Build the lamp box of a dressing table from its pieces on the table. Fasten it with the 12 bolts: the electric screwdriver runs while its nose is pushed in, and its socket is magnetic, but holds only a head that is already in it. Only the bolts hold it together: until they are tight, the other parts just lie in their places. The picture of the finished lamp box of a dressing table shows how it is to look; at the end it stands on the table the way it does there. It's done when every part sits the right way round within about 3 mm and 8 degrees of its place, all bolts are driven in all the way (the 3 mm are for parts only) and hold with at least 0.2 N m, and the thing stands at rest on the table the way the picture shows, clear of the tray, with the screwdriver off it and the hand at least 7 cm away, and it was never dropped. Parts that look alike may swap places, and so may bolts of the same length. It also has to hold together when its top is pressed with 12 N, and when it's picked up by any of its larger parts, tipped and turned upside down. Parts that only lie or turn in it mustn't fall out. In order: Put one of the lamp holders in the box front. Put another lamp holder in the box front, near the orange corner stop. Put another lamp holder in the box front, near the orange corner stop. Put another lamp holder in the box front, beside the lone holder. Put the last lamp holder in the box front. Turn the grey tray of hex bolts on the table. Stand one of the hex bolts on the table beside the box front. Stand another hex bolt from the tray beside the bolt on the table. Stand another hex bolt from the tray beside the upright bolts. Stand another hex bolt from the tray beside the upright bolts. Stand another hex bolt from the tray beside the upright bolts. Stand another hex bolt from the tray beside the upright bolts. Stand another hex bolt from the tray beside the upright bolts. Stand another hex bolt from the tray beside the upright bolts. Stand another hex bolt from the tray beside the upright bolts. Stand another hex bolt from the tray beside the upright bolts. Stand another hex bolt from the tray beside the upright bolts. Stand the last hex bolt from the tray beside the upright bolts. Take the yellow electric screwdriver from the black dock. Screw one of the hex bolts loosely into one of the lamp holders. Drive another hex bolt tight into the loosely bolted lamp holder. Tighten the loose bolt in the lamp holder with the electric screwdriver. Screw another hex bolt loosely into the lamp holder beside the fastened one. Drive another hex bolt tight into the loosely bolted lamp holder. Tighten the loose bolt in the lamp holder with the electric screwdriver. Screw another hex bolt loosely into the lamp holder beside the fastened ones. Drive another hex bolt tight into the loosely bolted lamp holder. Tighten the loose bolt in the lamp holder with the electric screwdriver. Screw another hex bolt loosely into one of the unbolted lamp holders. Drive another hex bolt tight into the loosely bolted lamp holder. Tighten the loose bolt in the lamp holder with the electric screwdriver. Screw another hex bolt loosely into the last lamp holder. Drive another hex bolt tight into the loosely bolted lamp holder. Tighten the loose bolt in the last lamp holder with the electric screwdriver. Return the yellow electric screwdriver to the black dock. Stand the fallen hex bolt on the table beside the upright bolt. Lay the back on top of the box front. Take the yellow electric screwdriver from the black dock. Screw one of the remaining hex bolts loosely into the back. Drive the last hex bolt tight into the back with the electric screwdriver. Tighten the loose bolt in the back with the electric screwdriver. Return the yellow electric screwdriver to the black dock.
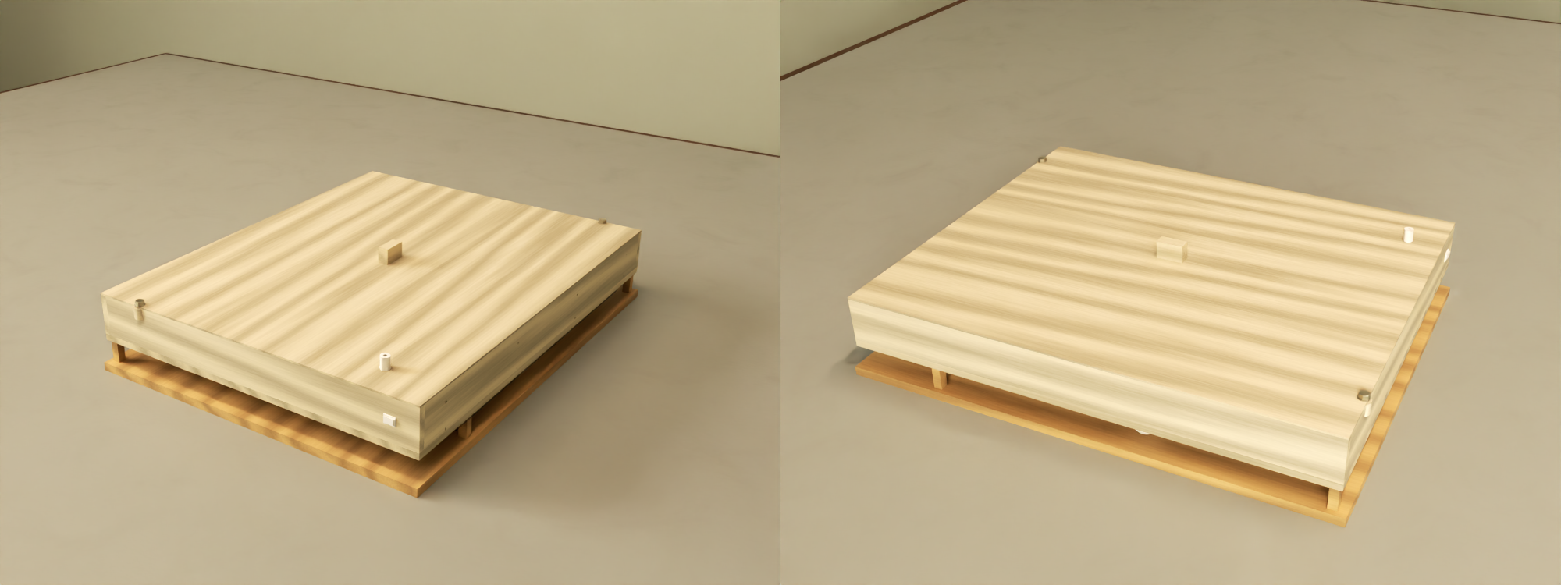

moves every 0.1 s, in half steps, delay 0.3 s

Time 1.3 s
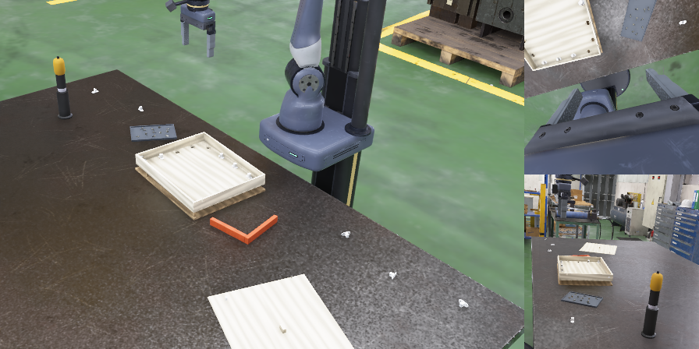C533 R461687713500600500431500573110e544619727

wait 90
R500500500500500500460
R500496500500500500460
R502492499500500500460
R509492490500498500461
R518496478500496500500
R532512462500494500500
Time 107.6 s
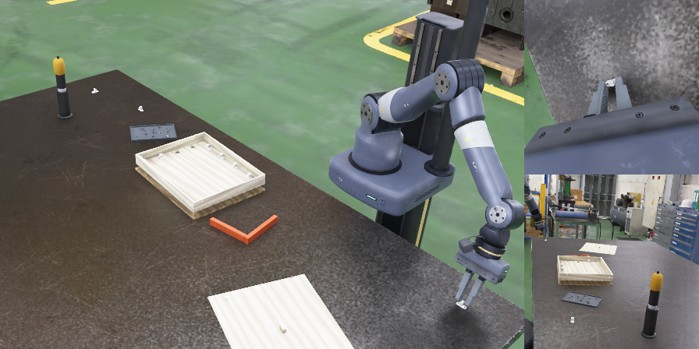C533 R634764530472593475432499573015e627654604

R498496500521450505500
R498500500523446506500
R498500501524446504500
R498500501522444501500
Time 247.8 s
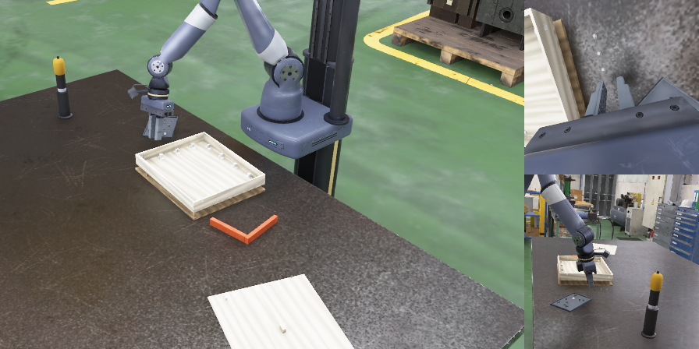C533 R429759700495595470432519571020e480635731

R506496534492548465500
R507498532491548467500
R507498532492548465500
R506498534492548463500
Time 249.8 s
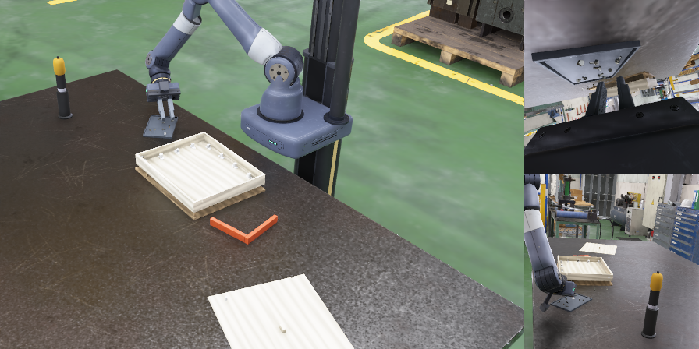C533 R435759734525554420595501530020e461655768

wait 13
R502500499500500500490
R503502497
R506504493
R506506491
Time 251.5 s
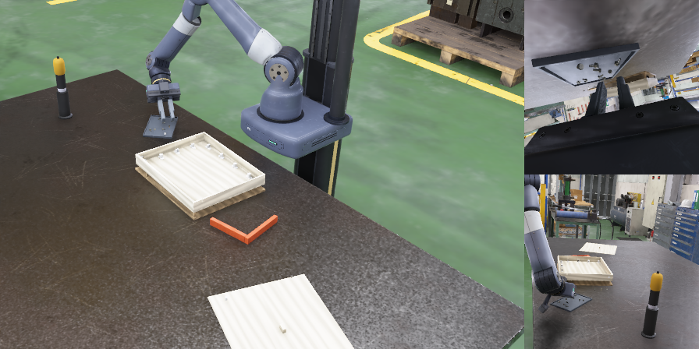C533 R435760734525554420596500529020e461655768

R506508491
R504510493
R503514497
R502512500
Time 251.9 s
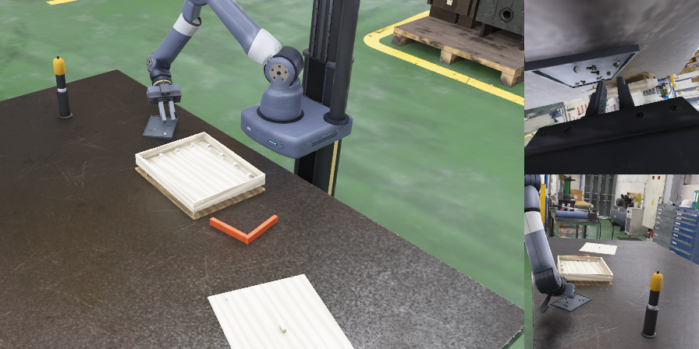C533 R436761733525554420596500529020e461655768

R502508500
hold
hold
hold
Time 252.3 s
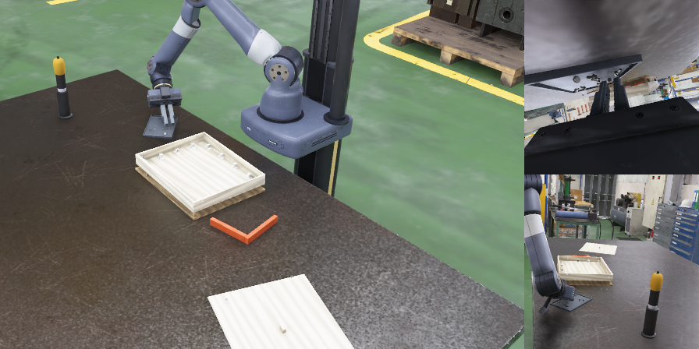C533 R436764732525554419596500529010e460657768

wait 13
R500500500500500500497
hold
hold
hold
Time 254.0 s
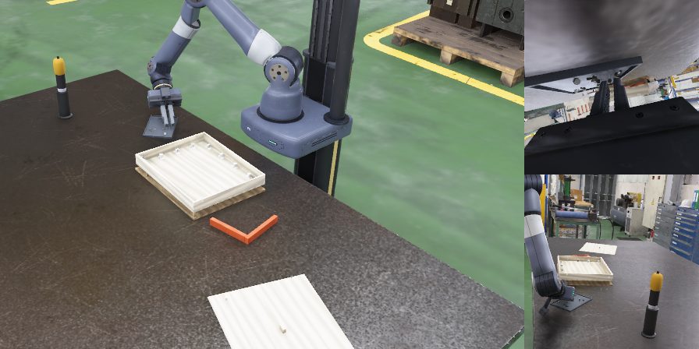C533 R436764732525554420596500529009e459657768

R502500500500500500497
hold
hold
hold
R500500498
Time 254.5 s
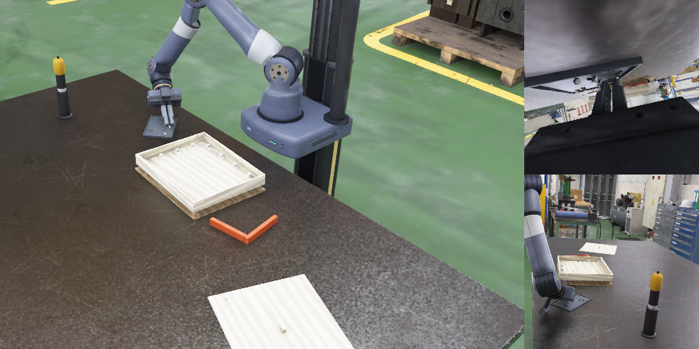C533 R436764732525554419596500529006e459658768

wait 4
R500498500
hold
R502494500
R502490499
R502484499
R500480498
R500480492513490507500
